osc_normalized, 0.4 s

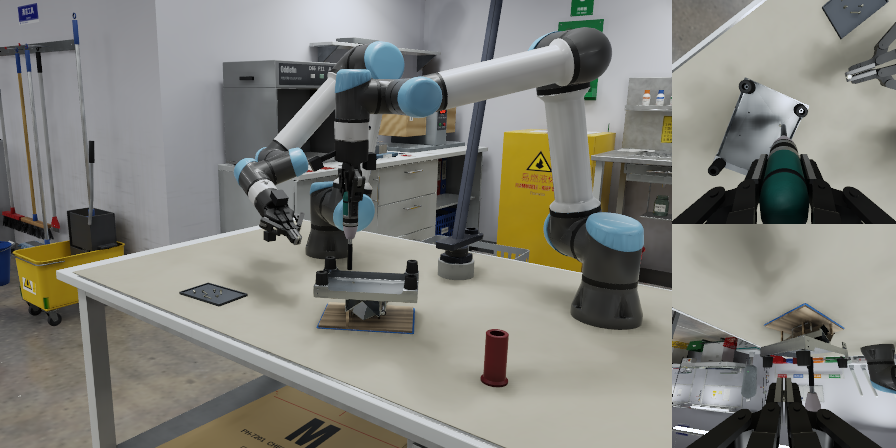R 430 -213 159, 23 85 -47, -96 26 0, 2. L 413 -48 252, -2 -3 -100, -56 -83 3, 35. Camera 1437 779 503, -74 -63 -22, -65 76 0

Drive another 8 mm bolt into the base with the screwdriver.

[0.000, 0.001, 0.000, 0.000, 0.000, 0.000, 1.00, 0.084, -0.216, 0.352, -0.113, 0.071, 0.418, 0.41]
